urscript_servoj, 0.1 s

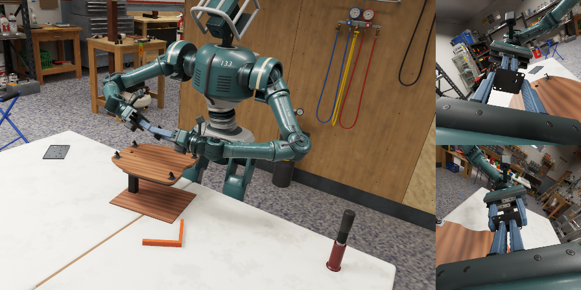R joints 56 44 -66 100 -48 42 -109, 462 -9 327, 2 97 -23, 77 13 62, 7. L joints 42 44 -59 102 -32 33 -128, 459 12 325, 15 -99 2, -77 -13 -62, 49. Torso joints 476. Base. Camera 1336 731 808, -80 -44 -41, -52 85 10
servoj([0.9854, 0.7635, -1.1580, 1.7403, -0.8323, 0.7266, -1.9016]) # right
rq_move(239) # right
servoj([0.7387, 0.7623, -1.0267, 1.7747, -0.5595, 0.5804, -2.2338]) # left
rq_move(141) # left
set_torso([0.476])
set_base([0.000, 0.000, 0.0000])

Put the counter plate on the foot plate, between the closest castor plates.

rq_move(255) # right
servoj([0.7319, 0.7591, -1.0199, 1.7725, -0.5580, 0.5841, -2.2448]) # left
rq_move(110) # left
